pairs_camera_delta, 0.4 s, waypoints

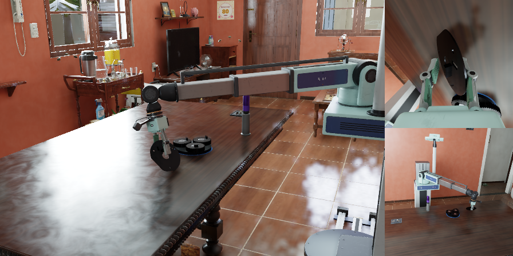R -115 91 1516, 21 97 8, -67 8 74, 40. Base. Camera 578, -2 -96 -28

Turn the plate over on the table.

position x=-1 y=-7 z=+3 rotation rx=-3.6 ry=+0.4 rz=-3.8 grip=+3 | base forward=+0 left=+0 turn_left=+0.0
